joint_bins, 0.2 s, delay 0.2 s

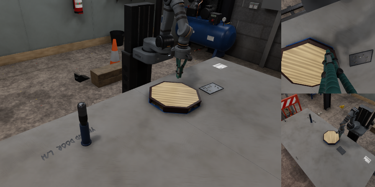R joints 12 2 -1 144 -11 43 131, 406 -75 88, 0 0 -100, -41 91 0, 6. Torso joints 642. Base. Camera 1182 -1118 715, -63 58 -52, 66 75 4

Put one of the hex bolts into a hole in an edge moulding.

105 182 125 131 128 127 97 8 128 128 128 128
